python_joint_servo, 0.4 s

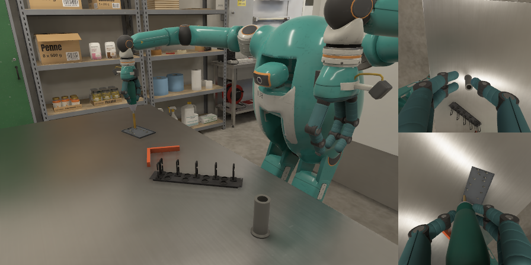R joints 72 83 -63 76 -84 86 -26, 491 -496 943, -1 0 -100, -80 -60 1, 26, tips 0 -22 144, 12 21 146, -12 22 146. L joints 69 93 -47 100 -80 97 26, 425 433 1040, 0 0 -100, 100 0 0, 22, tips 0 20 145, 12 -19 147, -12 -18 146. Torso joints 474. Base. Camera 883 732 1259, -48 -80 -36, -85 52 -2
right.servo_j([1.260, 1.447, -1.102, 1.332, -1.475, 1.498, -0.462])
right.gripper.move(0.026)
right.move_thumb(0.000, -0.022, 0.144)
right.move_index(0.012, 0.021, 0.146)
right.move_middle(-0.012, 0.022, 0.146)
left.servo_j([1.209, 1.626, -0.818, 1.738, -1.388, 1.685, 0.458])
left.gripper.move(0.022)
left.move_thumb(0.000, 0.020, 0.145)
left.move_index(0.012, -0.019, 0.147)
left.move_middle(-0.012, -0.018, 0.146)
torso.move(0.474)
base.move(0.000, 0.000, 0.000)

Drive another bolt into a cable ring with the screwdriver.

right.servo_j([1.210, 1.450, -1.110, 1.322, -1.483, 1.443, -0.540])
right.gripper.move(0.012)
right.move_thumb(0.000, 0.004, 0.133)
right.move_index(0.012, 0.001, 0.138)
right.move_middle(-0.012, 0.001, 0.138)
left.servo_j([1.209, 1.628, -0.817, 1.739, -1.387, 1.685, 0.457])
left.move_thumb(0.000, 0.019, 0.145)
left.move_middle(-0.012, -0.019, 0.146)
